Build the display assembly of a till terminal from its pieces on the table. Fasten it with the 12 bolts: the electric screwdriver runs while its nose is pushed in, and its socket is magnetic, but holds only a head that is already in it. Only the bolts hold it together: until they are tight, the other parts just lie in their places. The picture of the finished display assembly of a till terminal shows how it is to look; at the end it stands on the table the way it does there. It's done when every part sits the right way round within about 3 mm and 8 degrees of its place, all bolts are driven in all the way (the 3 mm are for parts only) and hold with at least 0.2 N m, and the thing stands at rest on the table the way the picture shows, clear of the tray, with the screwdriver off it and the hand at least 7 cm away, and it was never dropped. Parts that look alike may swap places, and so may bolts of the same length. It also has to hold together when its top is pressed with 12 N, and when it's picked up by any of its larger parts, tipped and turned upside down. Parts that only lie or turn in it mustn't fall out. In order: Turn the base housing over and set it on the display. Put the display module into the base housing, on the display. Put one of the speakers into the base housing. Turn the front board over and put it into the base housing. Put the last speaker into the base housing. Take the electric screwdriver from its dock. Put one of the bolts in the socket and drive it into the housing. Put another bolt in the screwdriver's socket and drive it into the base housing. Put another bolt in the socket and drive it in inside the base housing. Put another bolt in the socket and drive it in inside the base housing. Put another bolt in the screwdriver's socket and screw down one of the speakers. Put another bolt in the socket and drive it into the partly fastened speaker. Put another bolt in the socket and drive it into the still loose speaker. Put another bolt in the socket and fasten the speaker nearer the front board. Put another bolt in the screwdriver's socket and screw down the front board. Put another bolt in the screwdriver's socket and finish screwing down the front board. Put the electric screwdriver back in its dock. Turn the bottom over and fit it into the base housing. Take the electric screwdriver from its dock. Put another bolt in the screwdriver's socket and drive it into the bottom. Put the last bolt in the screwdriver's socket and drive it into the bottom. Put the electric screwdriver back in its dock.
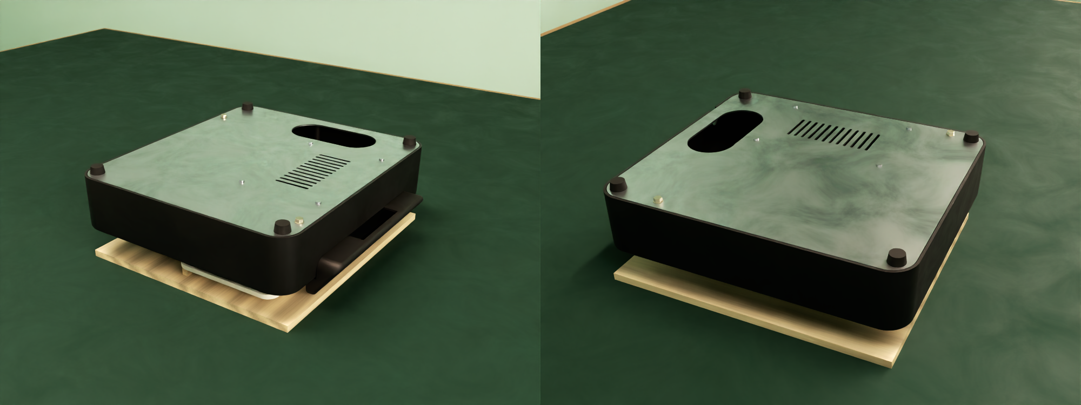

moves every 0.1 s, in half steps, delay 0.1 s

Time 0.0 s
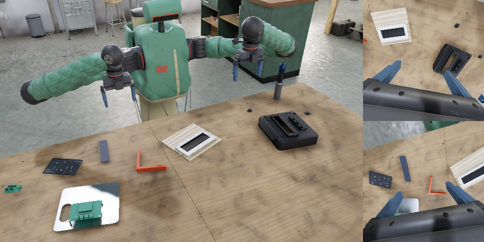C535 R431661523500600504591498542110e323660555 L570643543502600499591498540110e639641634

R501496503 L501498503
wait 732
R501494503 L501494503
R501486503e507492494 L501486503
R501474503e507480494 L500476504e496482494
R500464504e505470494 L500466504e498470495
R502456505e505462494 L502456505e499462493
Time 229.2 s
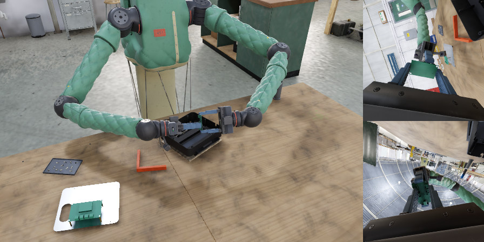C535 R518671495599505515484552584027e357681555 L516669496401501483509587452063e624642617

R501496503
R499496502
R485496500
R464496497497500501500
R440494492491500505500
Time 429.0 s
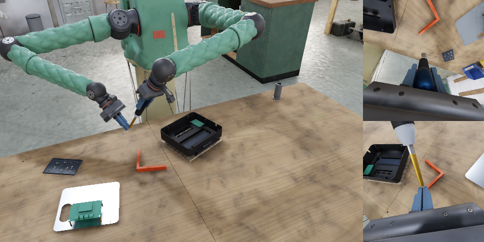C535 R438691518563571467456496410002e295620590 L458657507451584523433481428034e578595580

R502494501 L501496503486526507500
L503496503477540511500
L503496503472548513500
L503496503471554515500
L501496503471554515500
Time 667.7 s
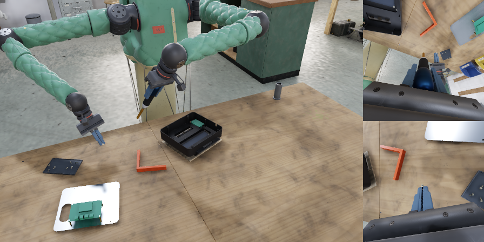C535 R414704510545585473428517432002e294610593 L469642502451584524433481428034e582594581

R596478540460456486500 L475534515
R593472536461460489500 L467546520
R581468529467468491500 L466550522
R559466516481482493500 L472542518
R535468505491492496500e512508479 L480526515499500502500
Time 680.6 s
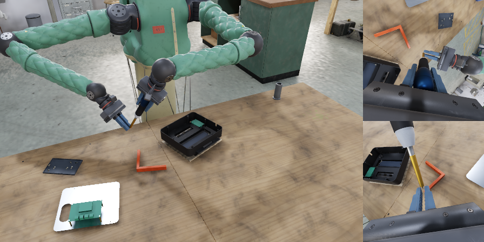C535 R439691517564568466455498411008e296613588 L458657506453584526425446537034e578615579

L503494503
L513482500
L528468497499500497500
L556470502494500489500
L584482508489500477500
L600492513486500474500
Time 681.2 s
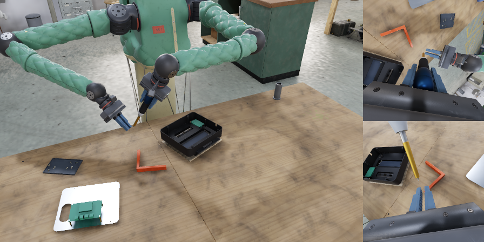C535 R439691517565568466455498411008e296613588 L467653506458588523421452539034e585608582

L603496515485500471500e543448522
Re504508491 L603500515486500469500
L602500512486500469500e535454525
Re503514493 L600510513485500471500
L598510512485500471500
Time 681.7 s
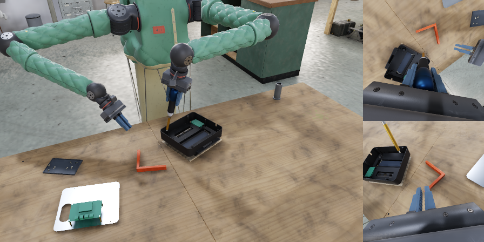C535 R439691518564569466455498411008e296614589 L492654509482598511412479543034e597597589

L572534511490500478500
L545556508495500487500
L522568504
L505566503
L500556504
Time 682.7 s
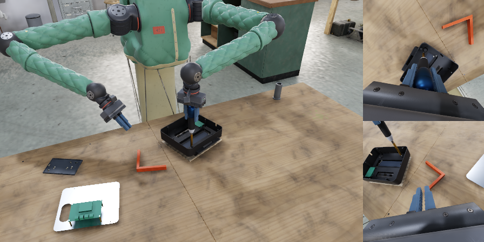C535 R439691517564568466455498411008e296613589 L509677510499600503410498544034e604601593

L501494503498500499500
hold
hold
hold
hold
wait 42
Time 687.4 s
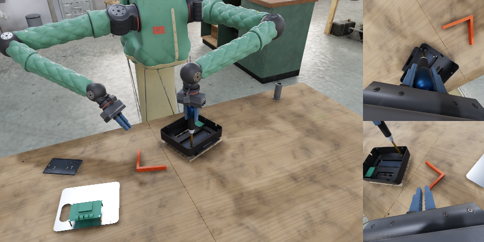C535 R439691517564569466455498411008e296613589 L509677510500600502410499544034e604600593

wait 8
L501496503
L501500503
L501504503
L501504503
L500500504
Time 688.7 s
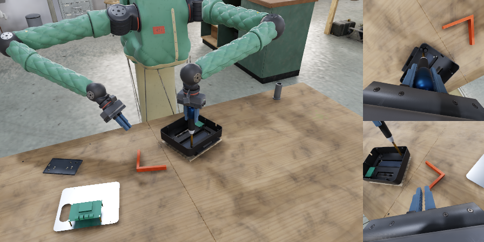C535 R439691517564569466455498411008e296613589 L509678510500600502410499544034e604601593

hold
L501496503
hold
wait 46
L501498503
hold
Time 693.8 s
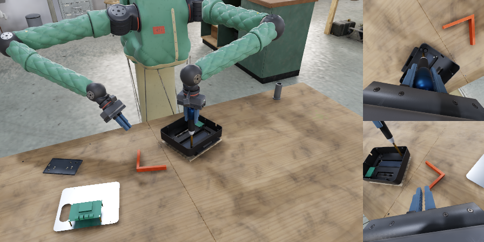C535 R439691517564569466455498411008e296613589 L509678510500600502410499544034e604601593

L500498504
L500498504
L501498503
hold
hold
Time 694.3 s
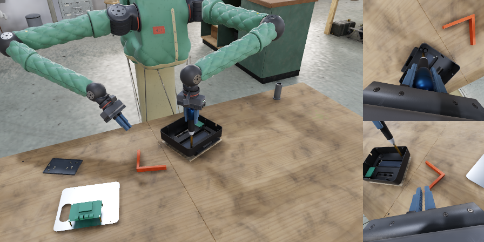C535 R439691517564568466455498411008e296613589 L509679510500600502410499544034e604602593

hold
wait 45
R507498503500498500500 L501498503
R522500501501488503500 L501502503
R539504501504474506500 L501506503
R558508498506460507500 L501508503
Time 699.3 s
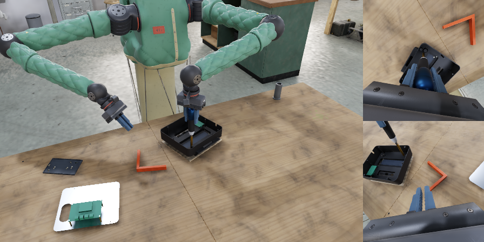C535 R442691517566570471461498408008e297615586 L509679510500600502410499544034e604602593

R572508498508448506500 L501508503
R578506499508444502500
R577504500506444496500 L503506503
R576502502506444492500
R579502501507442485500
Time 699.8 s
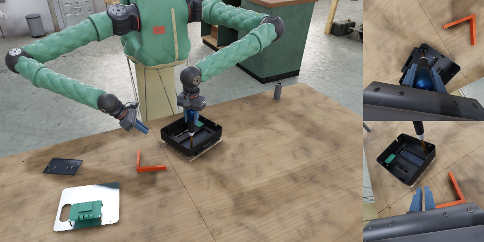C535 R463694516570570514515505401008e316629564 L509680510499600502410499544034e604602593

R580502499507444481500
R576502498506448477500e594560435
R577502496507450470500
R572506498507456470500
R564518505505466474500
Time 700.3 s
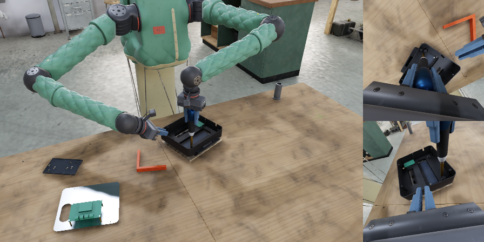C535 R482696515568553550558502419008e335641550 L509680510499600502410498544034e604602593

R550528512504478482500 L500504504
R533532515502490492500
R518528513499498497500
R507520508
R502514505 L501506503
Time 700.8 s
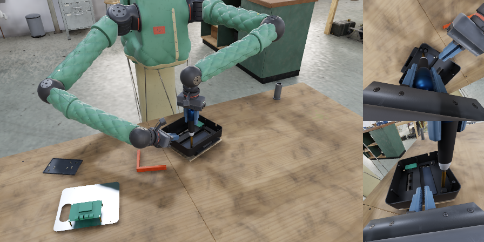C535 R492704517566544561569497428008e349653546 L509680510500600502410499544034e604602593

R501510503
R502506501
hold
hold
L501506503
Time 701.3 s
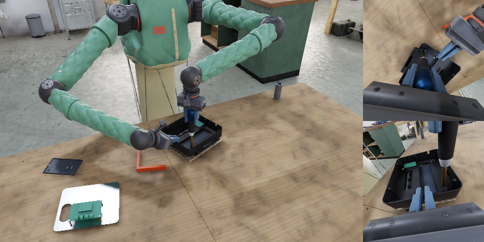C535 R492706517566544561569497428008e350655546 L509680510499600502410499544034e604603593

R501500503
hold
hold
hold
hold
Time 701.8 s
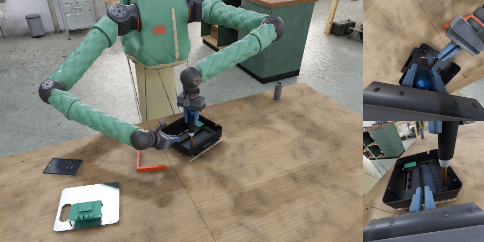C535 R492706517566544561569497428008e350655546 L509681510500600502410499544034e604603593

L501506503
hold
hold
hold
hold
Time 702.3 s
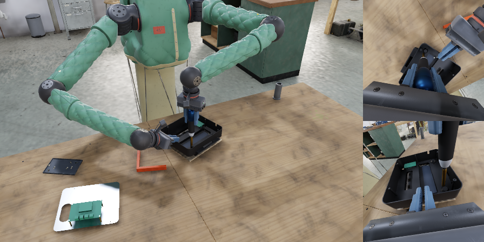C535 R492706517566544561569497428008e350655546 L509681510500600502410499544034e603603593

hold
hold
hold
hold
hold
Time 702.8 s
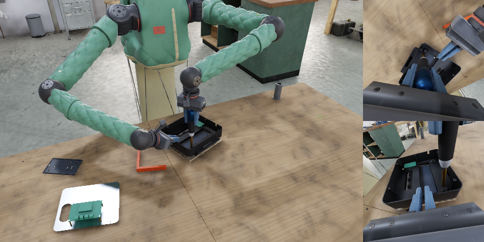C535 R492706517566544561569497428008e350655546 L509681510500600502410499544034e603603593

hold
hold
hold
hold
hold
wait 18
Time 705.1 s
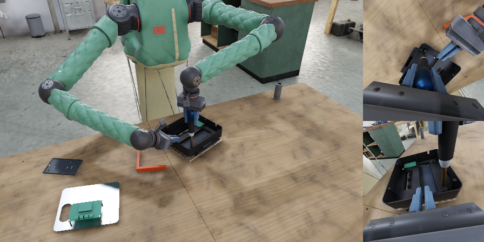C535 R492706517566544561569497428008e350655546 L509681510500600502410499544034e603603593

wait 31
R499502502
hold
hold
hold
hold
hold
hold
hold
hold
L501498503
L500492504
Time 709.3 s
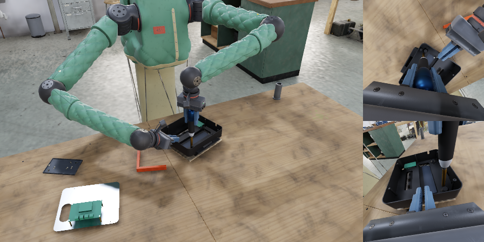C535 R492706517566544561569496428008e350655546 L509680510500600502410499544034e603602593

L500490504
L501488503
L501484503
L501482503
hold
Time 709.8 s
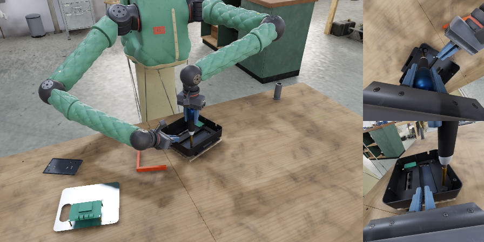C535 R492706517566544561569497428008e350655546 L509678510500600502410499544034e604601593

hold
hold
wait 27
R493490497 L501480503
R483474490 L501460503
R463462481494500504500e486472496 L498438504
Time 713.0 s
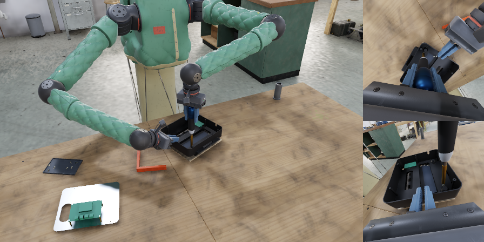C535 R490704516566544561569497427008e348654546 L509675510500600502410499544034e604599593

R441462479490498508500 L495424506499498502500
R422474479486496511500 L484418510497488505500
R410494480481496513500 L474422514497474512500
R405506482478496514500 L458440520496462518500
R403510482480496515500 L449458525496452522500e500502500
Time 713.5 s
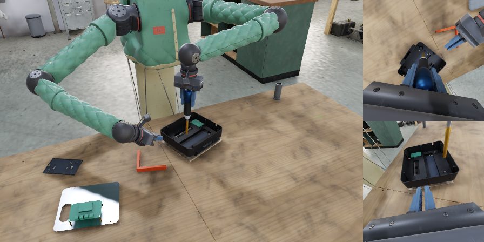C535 R468700510559559554571493430008e335642551 L503656513491600499404492527034e606592595

R403510482480496515500e462466520 L445470528498448523500
R401510481479496517500 L443470529499448526500
R404508484479496517500 L442470530501450527500
R405510482479496517500 L444472531503450528500
R401508481479494517500 L443472529506450529500
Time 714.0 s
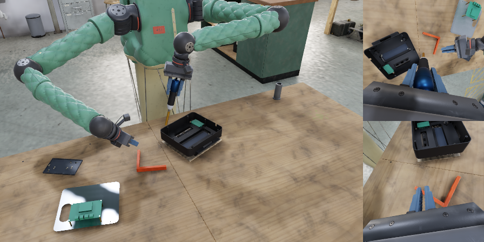C535 R443703504549575544574491434008e324634558 L489649520472596490406471484034e608592597

R402508483479494517500 L443472529508452530500
R403508482479494517500 L445472529509454528500
R401508481481494518500 L447472528509458528500
R399508480481494518500 L459476521509468524500
R399506480481494518500 L473484516508478517500
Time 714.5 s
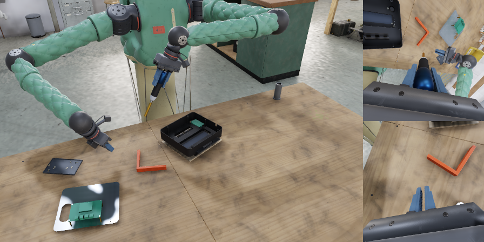C535 R413707498532590529580490441008e310625570 L472642527453586481434451443034e609596597

R401504481481494518500 L484488510504486511500
R403504482481494518500 L492492507502492505500
R403506482480494519500 L497494505501496503500
R403506482480494519500
R402508483481494518500 L501494503499500502500
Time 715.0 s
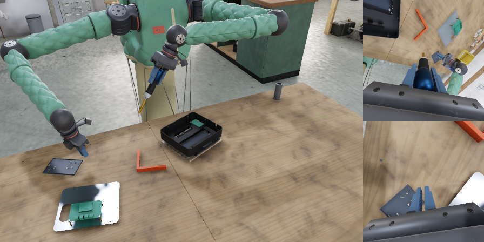C535 R385709492515598513584494447008e302618580 L470641529450584479441449437034e609597597

R402512483481496518500
R423526486484496515500 L503496503
R443544489489496510500
R470548493495498506500
R487536499
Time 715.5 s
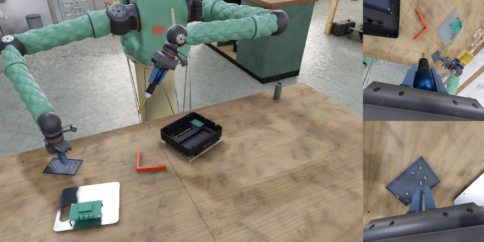C535 R366719488504600502587498450008e299617585 L470641529450584479442449437034e609597597

R497524501499500502500
R501514503
hold
hold
R501496503
hold
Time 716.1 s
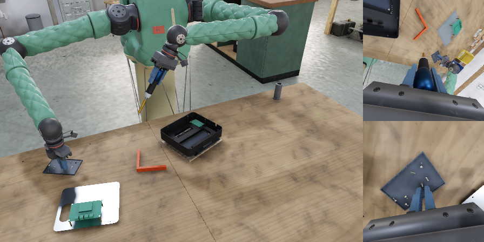C535 R366723488503600502587498450008e299618584 L470641529450584479441449437034e609597597

hold
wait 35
R501502503
R501510503498498499500
R501510503e510508483
R501506503 Le490504493
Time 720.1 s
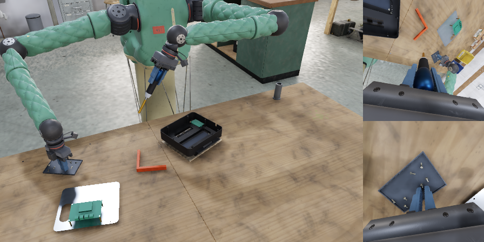C535 R366725488504600502587498451008e299618584 L470641528450584479442449437034e609597597

R501500503499500502500
hold
hold
hold
R499498502500500500492
hold
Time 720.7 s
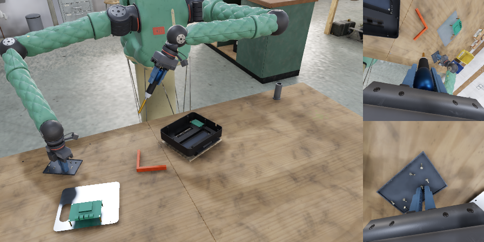C535 R366726488503600501587498451008e300618583 L470641529450584479442449437034e609597598

hold
R501498503
hold
hold
hold
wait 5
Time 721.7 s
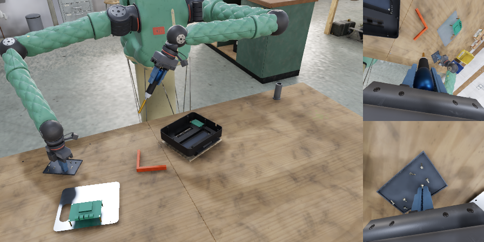C535 R366726488503600501587498451002e300618583 L470641528450584479442449437034e609597597

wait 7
R501490503
R503470503
R510450507502504496500
R531436514505508489500
R558438522508514482500
R580454532514520475500
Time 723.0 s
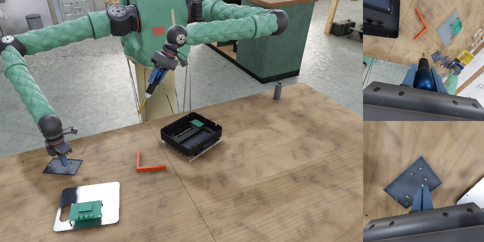C535 R369717489507600503586496449002e298616585 L470641528450584479441449437034e609597598

R595468537517524473500
R599478539518524471500
R599480539521524470500
R600480542522524471500
R601478540522524471500
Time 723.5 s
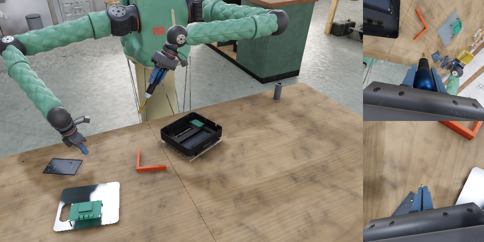C535 R393709499533594514570486430002e299617583 L470641528450584479442449437034e609597597

R602476541524524472500
R598476541526522472500 L497502503
R600476542528520473500e523520469 L486518498
R597474538527520475500 L474536495
R584470532523516480500 L468546494
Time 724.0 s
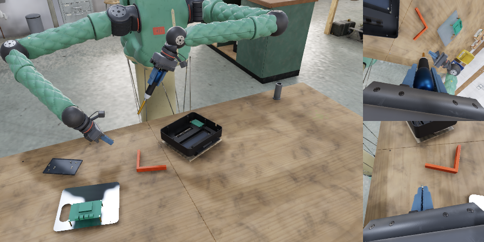C535 R421703510559577524549489414002e303620579 L468644528450584479442449437034e608598596

R570470530518512484500 L466546493
R547468522511506490500 L472538494
R528472515 L478530499
R514480509 L488514501
R508486506 L495504502
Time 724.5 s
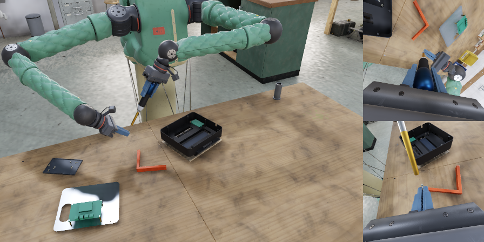C535 R437696516570566528540497409002e305623575 L460657525450584479441449437034e600605591

hold
L499496502
hold
hold
R501496503
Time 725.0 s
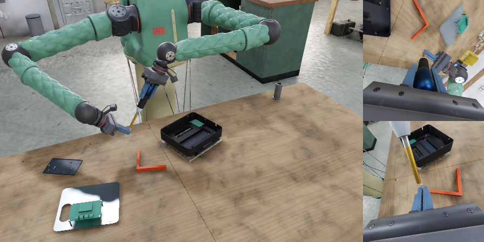C535 R438695516570566529541496409002e305623575 L459657525450584479441449437034e600605590

hold
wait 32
R500494504
R495490506498500504500
R495488506496500505500
R499488506
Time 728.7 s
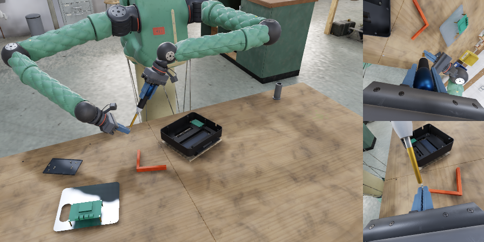C535 R437694517569567528541496409002e305622576 L459657525450584479442449437034e600605590

R504488506
R505488504
R505490504
hold
R502494505
